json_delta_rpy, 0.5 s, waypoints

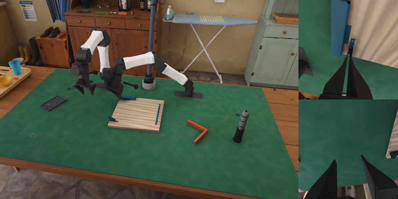R 342 -328 121, 25 0 -97, 0 100 0, 60. L 244 -153 46, -11 -26 -96, 99 2 -12, 8. Camera 1441 267 916, -80 -15 -58, -18 98 0

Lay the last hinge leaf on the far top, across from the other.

{"right": {"position": {"x": 0.3, "y": 0.4, "z": 0.2}, "rotation": {"roll": 0.4, "pitch": -0.2, "yaw": 0.1}}, "left": {"position": {"x": 1.0, "y": -1.9, "z": -0.5}, "grip": 0.00}}
